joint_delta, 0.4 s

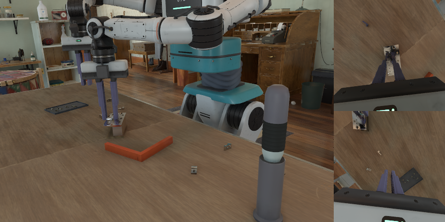R joints 107 38 -113 100 -79 76 8, 471 -179 123, 0 0 -100, 77 -64 0, 13. L joints 73 18 -79 83 73 -94 117, 497 66 57, 1 1 -100, -81 58 0, 23. Torso joints 322. Base. Camera 829 835 323, -55 -78 -30, -81 59 -5

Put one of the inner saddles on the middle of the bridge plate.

R500500500499500500500500 L496501500500497505500477 B500500500
